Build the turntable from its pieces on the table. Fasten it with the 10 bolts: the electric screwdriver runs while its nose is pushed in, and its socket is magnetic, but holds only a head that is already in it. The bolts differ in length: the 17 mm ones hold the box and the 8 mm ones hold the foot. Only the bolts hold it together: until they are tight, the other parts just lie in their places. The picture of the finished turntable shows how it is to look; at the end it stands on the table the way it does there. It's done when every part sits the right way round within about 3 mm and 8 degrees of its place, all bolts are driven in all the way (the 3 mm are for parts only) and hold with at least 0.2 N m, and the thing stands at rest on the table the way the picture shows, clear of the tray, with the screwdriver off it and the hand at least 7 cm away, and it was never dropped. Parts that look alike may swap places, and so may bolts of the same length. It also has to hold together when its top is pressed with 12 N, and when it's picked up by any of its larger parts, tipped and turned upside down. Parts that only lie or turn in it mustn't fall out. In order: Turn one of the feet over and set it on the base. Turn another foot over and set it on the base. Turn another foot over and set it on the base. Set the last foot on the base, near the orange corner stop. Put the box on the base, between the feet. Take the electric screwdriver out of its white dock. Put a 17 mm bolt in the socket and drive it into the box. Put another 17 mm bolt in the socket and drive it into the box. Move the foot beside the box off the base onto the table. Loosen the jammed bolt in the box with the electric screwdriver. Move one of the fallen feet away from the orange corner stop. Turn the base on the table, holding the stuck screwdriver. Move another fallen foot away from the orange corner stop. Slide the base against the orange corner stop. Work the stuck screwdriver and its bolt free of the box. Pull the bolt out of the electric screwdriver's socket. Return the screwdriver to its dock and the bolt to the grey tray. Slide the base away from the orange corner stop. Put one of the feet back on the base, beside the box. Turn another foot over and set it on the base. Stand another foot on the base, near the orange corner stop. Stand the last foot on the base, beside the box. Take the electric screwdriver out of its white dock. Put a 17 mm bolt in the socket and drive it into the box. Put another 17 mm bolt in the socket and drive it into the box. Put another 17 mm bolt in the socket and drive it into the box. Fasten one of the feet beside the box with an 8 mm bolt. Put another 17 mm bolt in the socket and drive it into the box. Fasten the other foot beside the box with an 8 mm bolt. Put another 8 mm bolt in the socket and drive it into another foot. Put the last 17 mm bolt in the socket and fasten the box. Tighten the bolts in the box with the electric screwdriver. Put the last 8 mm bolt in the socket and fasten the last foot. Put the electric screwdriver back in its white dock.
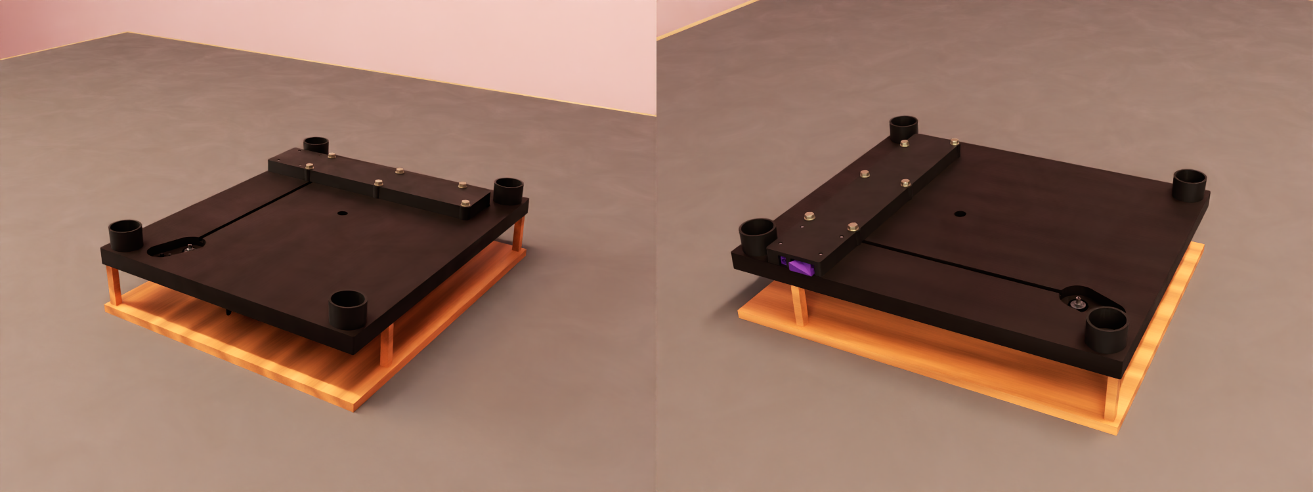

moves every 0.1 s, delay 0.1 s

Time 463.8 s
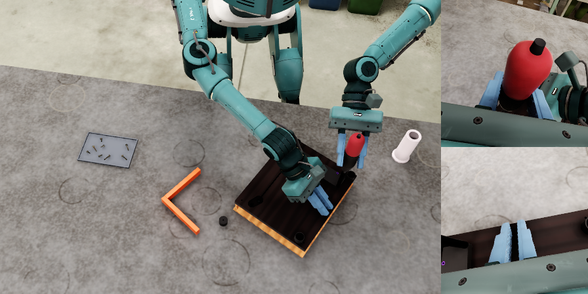C557 R568753367558566452439497421011e489709449 L575719375487553416401502517034e633675475

hold
hold
hold
hold
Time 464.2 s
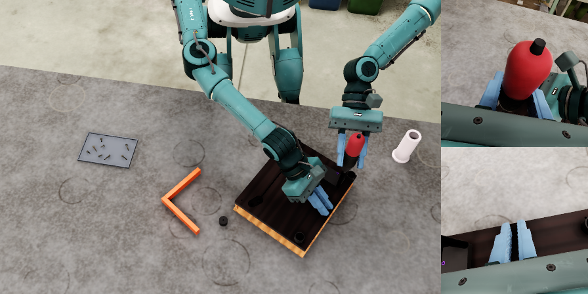C557 R568753367558566452439497421011e489709449 L575719376487553416401502517034e633675475

L500501499500500502514
L500501499500500502508
L500501499500500501500
hold
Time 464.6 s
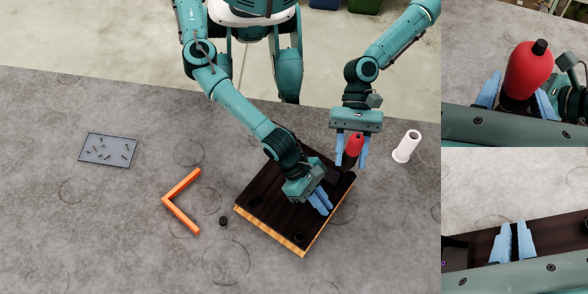C557 R568753367558566452439497421011e489709449 L575719375486552416401501517042e633675475

hold
L500501499
hold
hold
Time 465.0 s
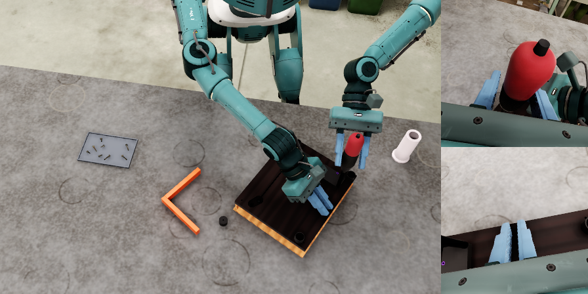C557 R568753367558566452439497421011e489709449 L575719375486552416401501517042e633675475

hold
hold
hold
hold
